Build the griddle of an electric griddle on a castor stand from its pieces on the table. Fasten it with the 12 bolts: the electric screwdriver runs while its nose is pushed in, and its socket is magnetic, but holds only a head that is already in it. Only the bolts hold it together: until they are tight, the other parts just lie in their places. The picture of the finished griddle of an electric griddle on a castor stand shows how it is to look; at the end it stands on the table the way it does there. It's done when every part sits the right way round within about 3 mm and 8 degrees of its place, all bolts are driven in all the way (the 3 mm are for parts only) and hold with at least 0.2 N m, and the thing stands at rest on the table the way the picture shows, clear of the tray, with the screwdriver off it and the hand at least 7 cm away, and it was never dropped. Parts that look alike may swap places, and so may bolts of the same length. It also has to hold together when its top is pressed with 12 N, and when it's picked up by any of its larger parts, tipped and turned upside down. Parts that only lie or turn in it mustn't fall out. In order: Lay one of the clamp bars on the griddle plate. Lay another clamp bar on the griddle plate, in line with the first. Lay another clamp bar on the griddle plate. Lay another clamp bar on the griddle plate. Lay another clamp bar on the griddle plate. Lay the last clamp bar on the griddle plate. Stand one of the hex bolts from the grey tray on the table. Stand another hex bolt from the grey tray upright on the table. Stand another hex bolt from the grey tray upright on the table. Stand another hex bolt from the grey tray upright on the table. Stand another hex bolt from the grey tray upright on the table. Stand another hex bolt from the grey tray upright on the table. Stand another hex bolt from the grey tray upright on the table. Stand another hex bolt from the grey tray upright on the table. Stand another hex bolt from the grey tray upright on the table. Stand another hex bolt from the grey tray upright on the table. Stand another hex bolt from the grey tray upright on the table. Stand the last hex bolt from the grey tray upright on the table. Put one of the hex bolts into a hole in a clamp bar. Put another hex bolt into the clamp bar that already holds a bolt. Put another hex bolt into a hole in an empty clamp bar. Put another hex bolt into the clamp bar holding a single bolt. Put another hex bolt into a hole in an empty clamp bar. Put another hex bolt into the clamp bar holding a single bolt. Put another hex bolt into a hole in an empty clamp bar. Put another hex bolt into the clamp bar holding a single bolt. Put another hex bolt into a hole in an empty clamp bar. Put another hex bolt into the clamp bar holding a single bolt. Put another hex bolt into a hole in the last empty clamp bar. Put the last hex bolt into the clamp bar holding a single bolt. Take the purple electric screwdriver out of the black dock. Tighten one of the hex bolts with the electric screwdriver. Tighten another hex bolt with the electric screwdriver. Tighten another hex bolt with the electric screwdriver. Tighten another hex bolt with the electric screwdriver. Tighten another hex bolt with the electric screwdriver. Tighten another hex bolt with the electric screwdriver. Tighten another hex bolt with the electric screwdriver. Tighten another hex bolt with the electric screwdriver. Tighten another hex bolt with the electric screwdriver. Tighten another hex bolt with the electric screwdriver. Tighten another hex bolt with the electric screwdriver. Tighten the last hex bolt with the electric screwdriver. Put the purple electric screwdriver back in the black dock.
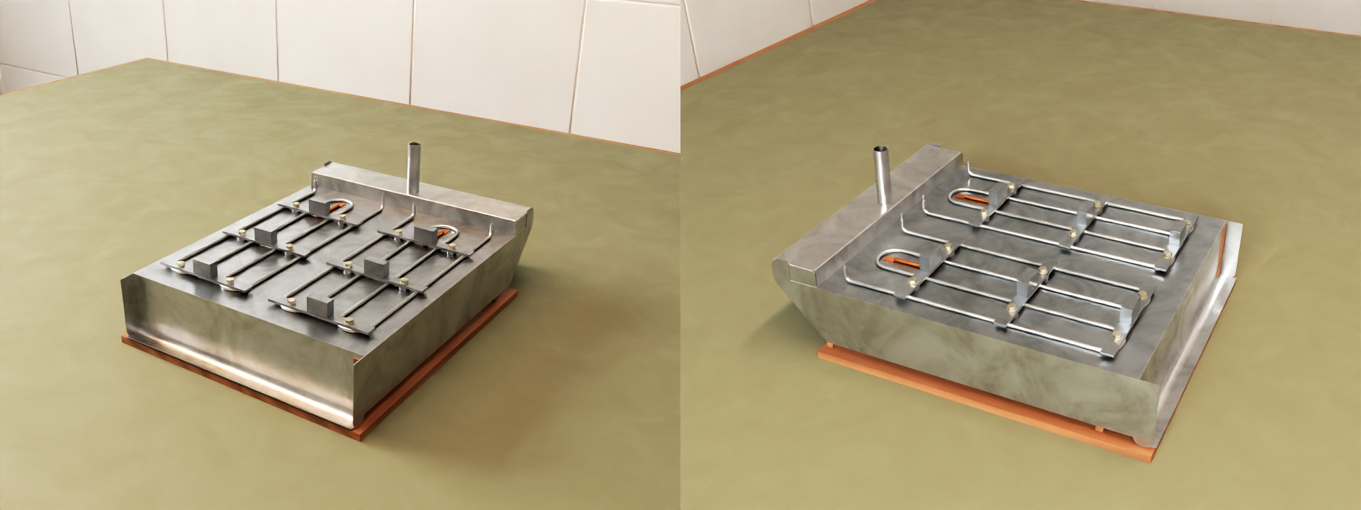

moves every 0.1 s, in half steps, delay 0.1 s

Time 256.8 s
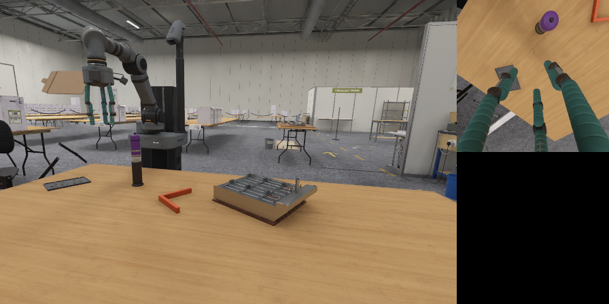C511 R378515466503600500598497480062e388451523

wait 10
R497504500500498500500
R493510502500494500500
R485522506500488500500
R478534509500482500472
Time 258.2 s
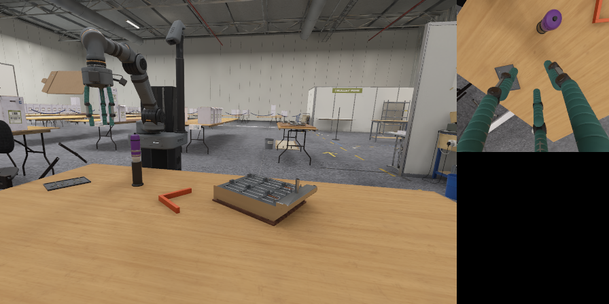C511 R376518466503600500599497485062e387451524

R469548512499476502500
R459558514499470502500
R454564515499464502500
R452566517499462502500
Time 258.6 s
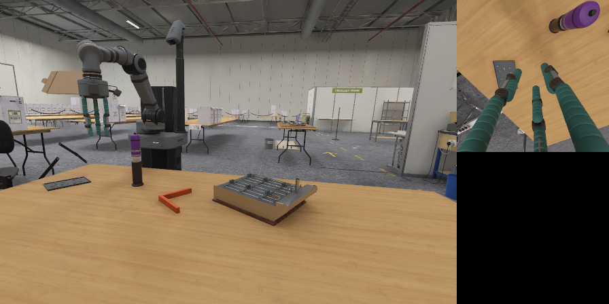C511 R368530469502600500600498508037e385451525

R451568518500464500500
R451568518500464500500
R451566518499464502500
R451566518499464502500
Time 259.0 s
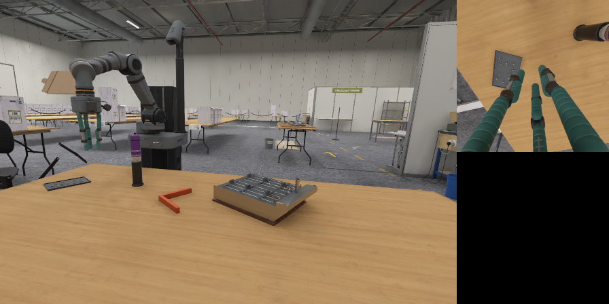C511 R357546473502600500594498535034e379453524

R451566518499464502500
R451568518499462502500
R452568517499464502500
R455564516499466502500e469526484
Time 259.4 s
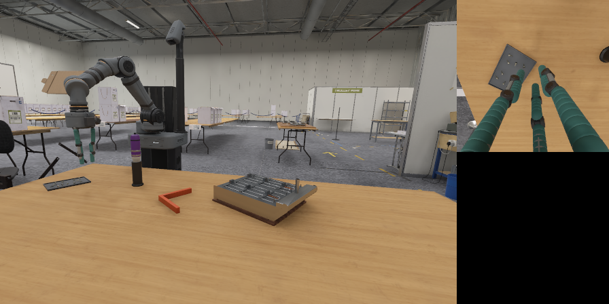C511 R346561477502600500580499560034e371456520

R459556514500470503500
R469544512500476503500
R478534509499482502500
R485524506499490502500
